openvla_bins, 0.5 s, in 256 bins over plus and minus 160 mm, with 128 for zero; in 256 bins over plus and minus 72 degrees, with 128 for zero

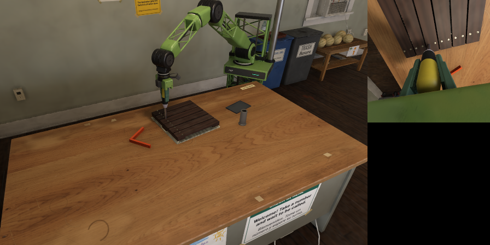R -106 -128 1450, 0 83 56, 54 47 -70, 33. Base. Camera 876, -1 -83 -56

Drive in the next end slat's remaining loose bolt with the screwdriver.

128 130 129 128 128 128 1 128 128 128
